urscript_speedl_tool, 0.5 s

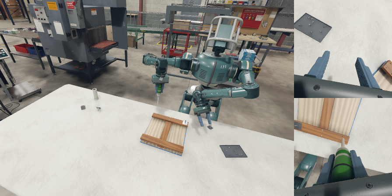R 109 537 881, 0 100 0, -99 0 -17, 31. L 431 680 706, 25 72 -65, -93 0 -36, 56. Base. Camera 1595, 2 56 82, 100 -4 0

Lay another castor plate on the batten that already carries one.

speedl(in_tool([0.000, 0.000, 0.000, 0.00, 0.00, 0.00]), a=5) # right
rq_move(255) # right
speedl(in_tool([0.000, 0.000, 0.000, 0.00, 0.00, 0.00]), a=5) # left
rq_move(126) # left
set_base([0.000, -0.052, 0.000])
